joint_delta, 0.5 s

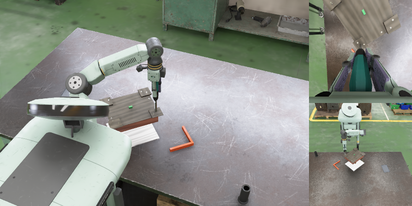R joints -46 118 70 92 59 107 -157, 683 -65 335, 0 -1 -100, 98 19 0, 27. Torso joints 617. Base. Camera -470 -560 1448, 67 29 -69, 39 -92 -1

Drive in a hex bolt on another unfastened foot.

R484502489514492502496474
